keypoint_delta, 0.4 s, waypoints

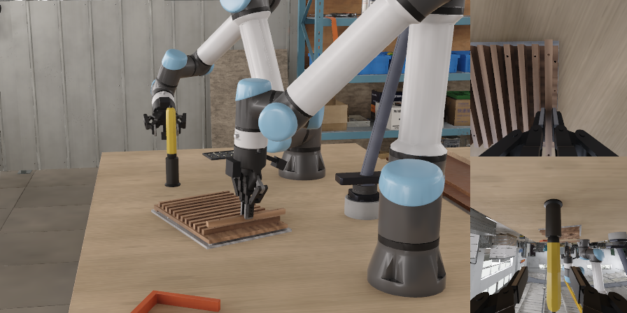R -215 384 2002, 14 35 -93, 99 1 15, 62. L 26 463 1459, -5 100 4, 50 6 -86, 9. Camera 539, 0 23 97, 100 0 0

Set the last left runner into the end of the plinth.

R500500500 L507511490484500524493497509
